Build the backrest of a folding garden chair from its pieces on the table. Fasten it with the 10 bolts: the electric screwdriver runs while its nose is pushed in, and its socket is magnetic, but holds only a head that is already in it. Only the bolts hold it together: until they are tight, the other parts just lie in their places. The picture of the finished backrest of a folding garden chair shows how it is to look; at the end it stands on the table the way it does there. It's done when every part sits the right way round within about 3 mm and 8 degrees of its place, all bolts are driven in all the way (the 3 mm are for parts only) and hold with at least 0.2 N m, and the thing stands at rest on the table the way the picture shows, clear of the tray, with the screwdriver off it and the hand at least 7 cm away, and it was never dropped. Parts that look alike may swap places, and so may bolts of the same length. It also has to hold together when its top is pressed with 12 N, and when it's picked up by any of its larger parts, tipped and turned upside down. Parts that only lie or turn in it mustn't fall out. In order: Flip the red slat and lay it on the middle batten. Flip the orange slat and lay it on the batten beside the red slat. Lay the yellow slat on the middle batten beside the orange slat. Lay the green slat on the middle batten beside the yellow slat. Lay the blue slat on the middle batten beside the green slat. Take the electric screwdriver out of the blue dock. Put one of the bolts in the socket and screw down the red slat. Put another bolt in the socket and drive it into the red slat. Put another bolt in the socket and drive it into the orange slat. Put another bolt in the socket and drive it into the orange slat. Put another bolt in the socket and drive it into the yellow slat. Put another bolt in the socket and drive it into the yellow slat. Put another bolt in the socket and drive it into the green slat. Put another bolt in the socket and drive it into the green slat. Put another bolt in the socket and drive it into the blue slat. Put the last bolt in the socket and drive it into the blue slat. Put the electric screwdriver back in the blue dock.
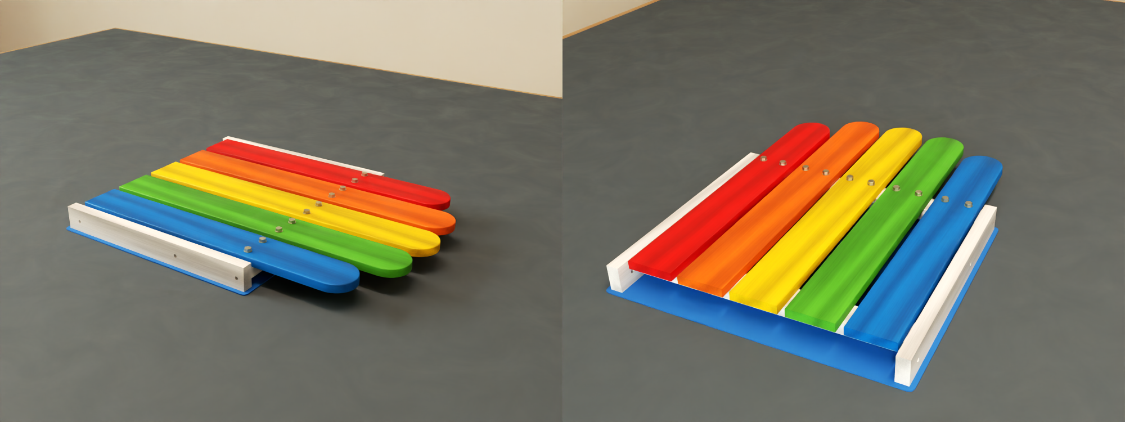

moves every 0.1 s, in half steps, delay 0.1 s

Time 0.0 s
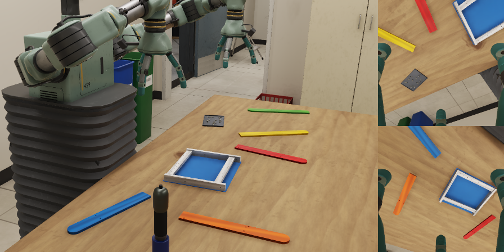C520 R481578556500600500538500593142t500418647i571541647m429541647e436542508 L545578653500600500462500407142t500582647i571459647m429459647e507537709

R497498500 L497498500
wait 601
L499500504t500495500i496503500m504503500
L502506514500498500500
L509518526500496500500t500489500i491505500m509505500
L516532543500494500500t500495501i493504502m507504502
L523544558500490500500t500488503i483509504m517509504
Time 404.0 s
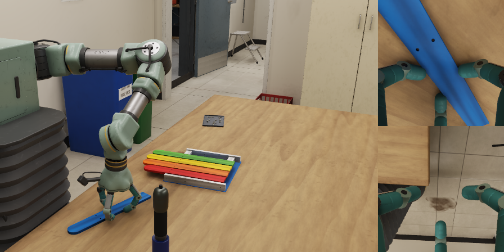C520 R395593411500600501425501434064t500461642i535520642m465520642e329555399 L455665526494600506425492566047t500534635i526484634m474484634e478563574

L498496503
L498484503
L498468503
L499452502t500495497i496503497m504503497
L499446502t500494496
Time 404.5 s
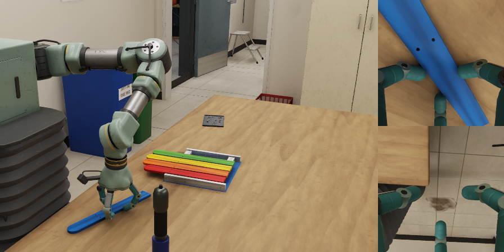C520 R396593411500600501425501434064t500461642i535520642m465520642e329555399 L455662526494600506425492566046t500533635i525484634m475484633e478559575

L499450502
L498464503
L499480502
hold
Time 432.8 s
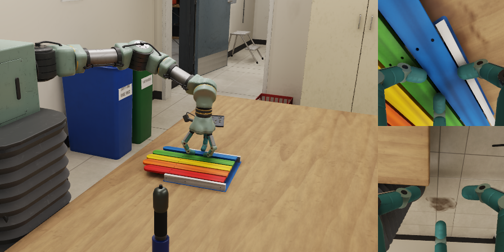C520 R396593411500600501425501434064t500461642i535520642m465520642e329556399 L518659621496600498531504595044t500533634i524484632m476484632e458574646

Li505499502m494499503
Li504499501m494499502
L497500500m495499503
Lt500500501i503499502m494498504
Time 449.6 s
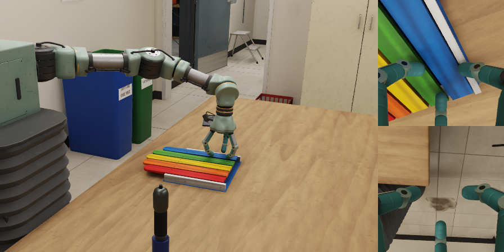C520 R396593411500600501425501434064t500461642i535520642m465520642e329556399 L538656614498600495531505595051t500535639i529483640m471484639e471578626

L503508500m501500499
L500506503t500499499
L499506502t500499499i500500499m501500499
L497506500m501501498
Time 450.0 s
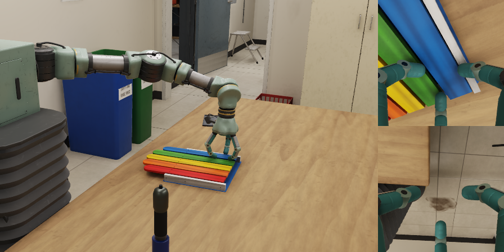C520 R395593411500600501425501434064t500461642i535520642m465520642e329556399 L538658614498600495531505595049t500533638i528483639m473484638e472579624

L497508500t500499499i499501498
Lt500499499
Lt500498499m500500499
Lt500498499i499501499m501501499
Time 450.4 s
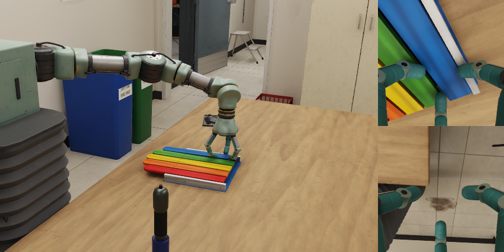C520 R395593411500600501425501434064t500461642i535520642m465520642e329556399 L538658614499600495531505595048t500533636i527484637m473484637e472579624

Lt500498499i499501499m501501498
Lt500498499i499501499
L497502498t500498499i499501499m501501498
Lt500498498
L497500498i499501498
Li499501499
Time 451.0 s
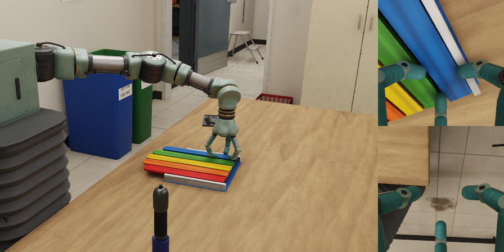C520 R396593411500600501425501434064t500461642i535520642m465520642e329556399 L538659614498600495531505595046t500533634i526484634m474485634e472580624

Li500501499m500501499
L497498500t500498500i501500500m498500500
Lt500499500i502500501
L498498503m497500501
Lm499501500
Lt500498500i500501500m501501500
L497498500t500497499i499501499m502502499
hold
Lt500499499m501501499
L498496499t500501500i500500501m499500500
Lt500502502i502499503m498499503
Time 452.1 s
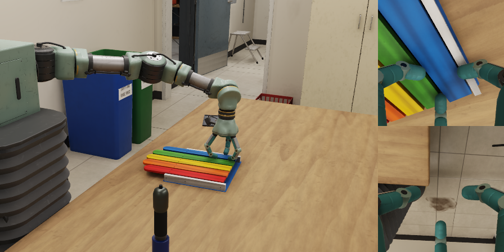C520 R396593411500600501425501434064t500461642i535520642m465520642e329556399 L538659614498600495531505595047t500533634i526484634m473484634e472580624

L498492499t500502503i501500502m499500502
L496490499t500501502i502499502m499500502
L496488499t500503503i503498503m497499503
L496484502t500504503i503498503m497498503
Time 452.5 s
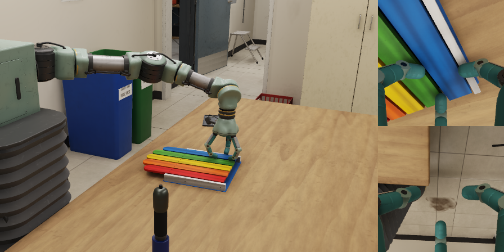C520 R396593411500600501425501434064t500461642i535520642m465520642e329556399 L538658614499600495531505595051t500534637i528483636m472484636e471579625

L496482502i503498503m497498503
L491482506i503499501
L481486506
L466490510m499499500
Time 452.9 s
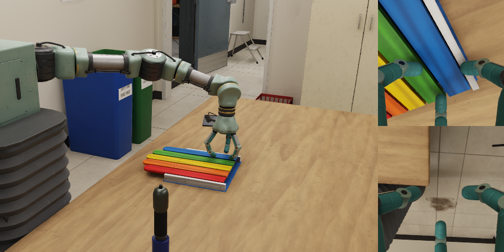C520 R396593411500600501425501434064t500461642i535520642m465520642e329556399 L538655614499600495531505595059t500538640i532481639m468482640e471577627

L451492514
L442490520
L438486522
L436484521
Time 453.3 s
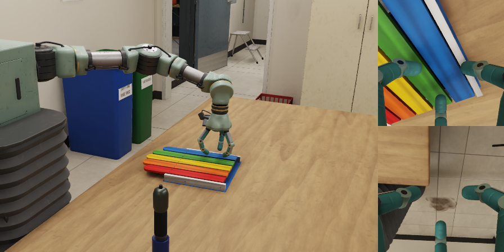C520 R396593411500600501425501434064t500461642i535520642m465520642e329556399 L530654617499600496531505595060t500538640i532481639m467481640e464574639

L437484519
L444486517
L456490513
L471492509
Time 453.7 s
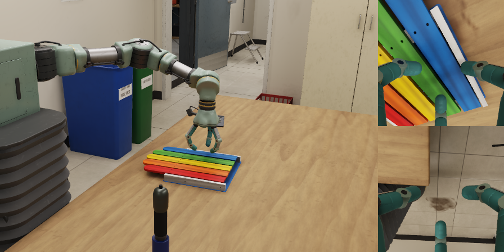C520 R395593411500600501425501434064t500461642i535520642m465520642e329556399 L519652620499600495531505595060t500538640i532481639m467481640e456572649

hold
hold
hold
hold
hold
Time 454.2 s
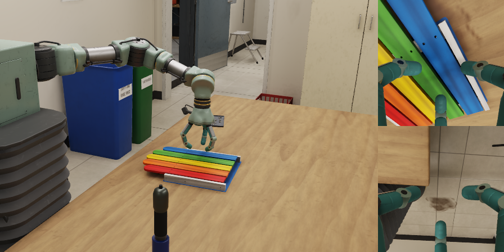C520 R396593411500600501425501434064t500461642i535520642m465520642e329556399 L517652621498600495531505595060t500538640i532481639m467481640e455572650

L497498500
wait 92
L500498500t500497498i496503494m504503494
L511498498t500494494
L523500495t500494493i496502494m504503494
L540504489503500500500t500492495i496502497m504502497
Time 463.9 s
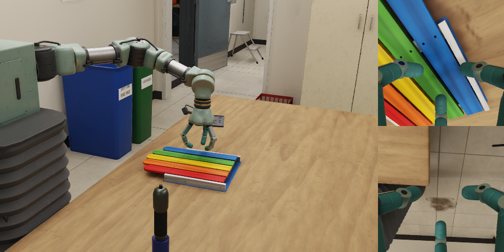C520 R395593411500600501425501434064t500461642i535520642m465520642e329556399 L518652621499600495531505595051t500534636i529484634m471483634e457572648

L552506485t500493498i492504499m508504499
L562508482504500498500t500494500i496503500m504502500
L564508482t500495500i493504500m507504500
L566508480504500498500t500496500
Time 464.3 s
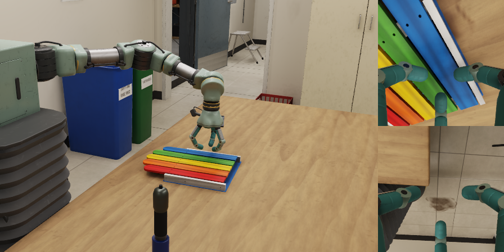C520 R396593411500600501425501434064t500461642i535520642m465520642e329556399 L528653618499600497531504595037t500526633i523487633m477487633e465574638

L563508481504500498500t500493500m505503500
L556506483t500496500i496502500m504503500
L545506488t500497500i496502500m504503500
L529508494t500498500i496502500m504502500
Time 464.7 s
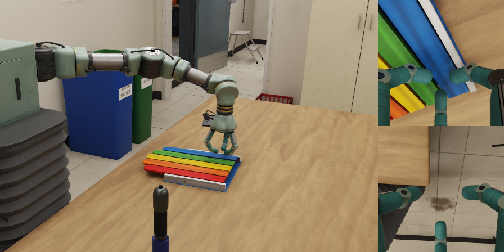C520 R396593411500600501425501434064t500461642i535520642m465520642e329556399 L538655615499600498531502595025t500520633i518489632m482490633e471577626

L514510498501500498500t500497500i497502500
L502510501t500500499i498501499m503501499
L499508502t500496497i494504496m507504495
L497508500t500493496i490506494m511506493
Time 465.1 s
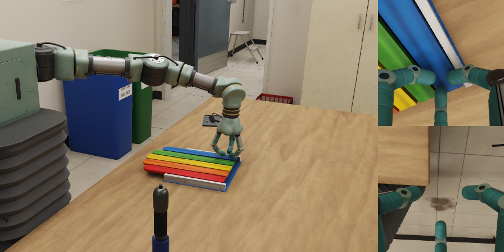C520 R396593411500600501425501434064t500461642i535520642m465520642e329556399 L542657614499600499531501595018t500518632i514492632m486492632e474581618

L498508499
L497502500t500496499i495503498m504502498
L494494501t500504504i507496505m492496506
L488482504t500505504i507495505m492495505
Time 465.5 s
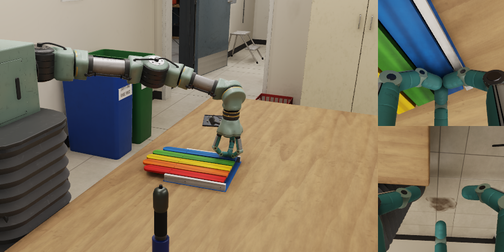C520 R396593411500600501425501434064t500461642i535520642m465520642e329556399 L543659614500600499531501595002t500511629i507497628m494497628e474582617

L477474508
L458472514
L440476519e463458587
L426480521
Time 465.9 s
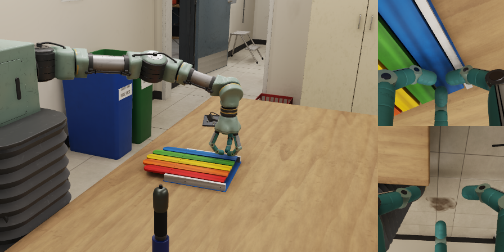C520 R396593411500600501425501434064t500461642i535520642m465520642e329556399 L538655616500600499531501595016t500516633i514492633m486492632e470576629

L421480525
L421482525
L427484524
L439488520
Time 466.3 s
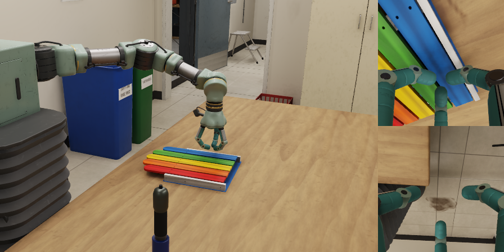C520 R395593411500600501425501434064t500461642i535520642m465520642e329556399 L525652620500600499531501595016t500516633i514492633m486492632e460571645

L452492515
L473494507
L488496504
hold
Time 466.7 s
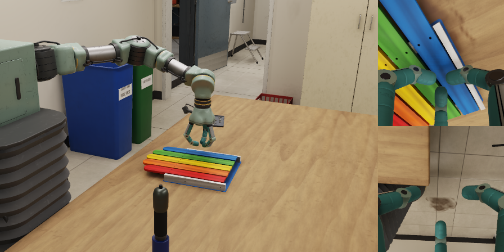C520 R395593411500600501425501434064t500461642i535520642m465520642e329556399 L517651623500600499531501595016t500516633i514492633m486492632e455570650

hold
hold
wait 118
L501498498
L512500496
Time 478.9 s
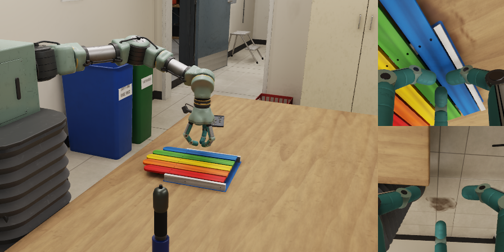C520 R396593411500600501425501434064t500461642i535520642m465520642e329556399 L517651623500600499531501595016t500516633i514492633m486492632e456570650

L529502491
L548504485
L562506478
L569510478501500498500
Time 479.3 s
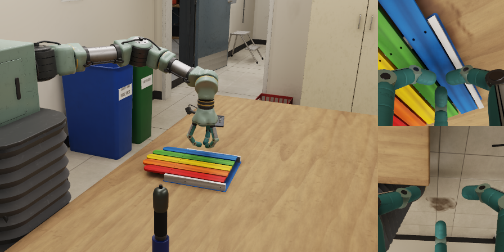C520 R396593411500600501425501434064t500461642i535520642m465520642e329556399 L523652621499600499531501595016t500516633i514492633m486492632e461571643

L571510477
L569510478
L567510479
L556510483
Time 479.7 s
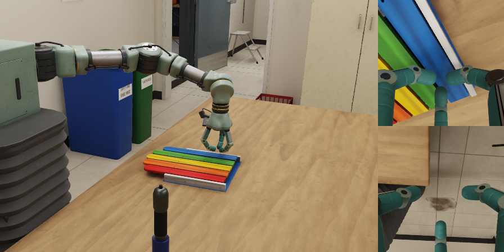C520 R396593411500600501425501434064t500461642i535520642m465520642e329556399 L536654617499600499531501595016t500516633i514492633m486492632e471576627

L539512486
L520512492
L505512496
L497510500
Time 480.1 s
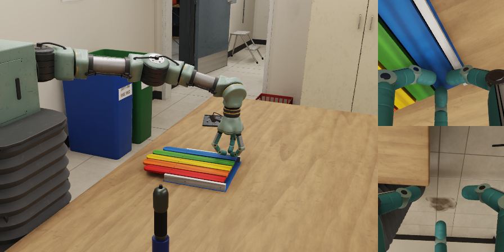C520 R396593411500600501425501434064t500461642i535520642m465520642e329556399 L544657614500600499531501595016t500516633i514492633m486492632e475581615

L497508500
L497506500
L497506498
hold
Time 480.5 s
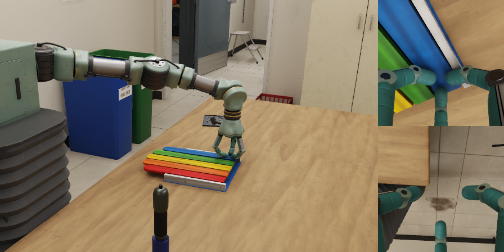C520 R395593411500600501425501434064t500461642i535520642m465520642e329556399 L544659614500600499531501595016t500516633i514492633m486492632e475583613

L494504498
hold
L496504499m500500501
L496504499
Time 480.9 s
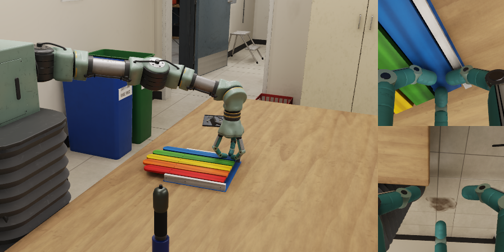C520 R395593411500600501425501434064t500461642i535520642m465520642e329556399 L544659614500600499531501595016t500516632i514493632m486492632e475583614

hold
Lm500499501
Li500498501
Li500498502m500499502
hold
Li500498502
Li500497502m499498502
hold
Li501497502
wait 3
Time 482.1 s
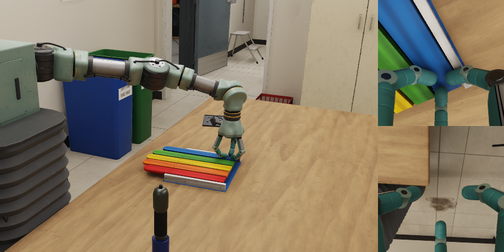C520 R395593411500600501425501434064t500461642i535520642m465520642e329556399 L544659614500600499531501595015t500516633i513492632m487493632e475583613

L496498499
L493490500m498497502
L486480502i502497502
L474472509
L454472516i500501499m500501499
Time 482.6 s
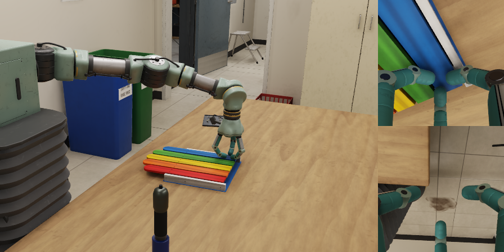C520 R396593411500600501425501434064t500461642i535520642m465520642e329556399 L542657614500600499531501595019t500516633i515490634m485490634e474579619

L437476524i499502499
L424480527m501502499
L421482528
L420482526
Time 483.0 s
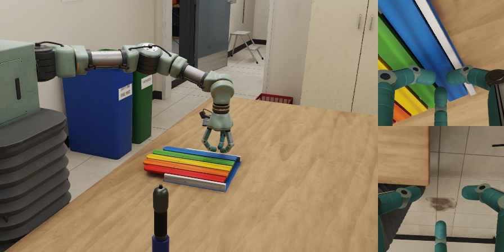C520 R395593411500600501425501434064t500461642i535520642m465520642e329556399 L531653619501600500531500595017t500516633i514491633m486492633e465573637

L424482527
L436484521
L452488515
L471494506
